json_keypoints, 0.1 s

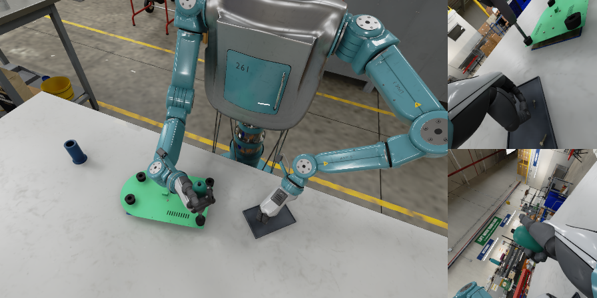R 510 47 982, -34 84 41, 93 38 -1, 0, tips 64 97 78, 21 30 75, 5 29 61. L 422 176 771, 1 1 -100, -92 39 -1, 0, tips 18 -38 106, 19 -51 108, 7 -44 70. Base. Camera 790 129 1490, -61 -19 -77, -38 92 7
{"right": {"points": [551.1, -54.0, 931.8, 501.1, 43.6, 981.6, 519.6, 51.1, 981.4], "thumb": [64.1, 96.6, 78.2], "index": [20.8, 30.2, 75.3], "middle": [4.9, 29.3, 61.4]}, "left": {"points": [421.0, 175.2, 890.5, 413.1, 180.4, 770.5, 431.4, 172.5, 770.6], "thumb": [17.6, -38.3, 106.3], "index": [19.1, -51.3, 108.0], "middle": [6.7, -43.6, 70.1]}, "base": [0.0, 0.0, 0.000]}

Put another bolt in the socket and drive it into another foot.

{"right": {"points": [551.3, -52.9, 953.7, 501.1, 44.5, 1003.6, 519.6, 52.1, 1003.5], "thumb": [64.5, 96.0, 80.3], "index": [21.9, 32.8, 65.3], "middle": [5.5, 34.5, 56.9]}, "left": {"points": [421.7, 162.2, 909.9, 421.3, 177.1, 790.4, 439.4, 168.7, 790.9], "thumb": [17.7, -39.7, 105.4], "index": [19.5, -50.0, 107.5], "middle": [6.6, -43.5, 70.7]}}
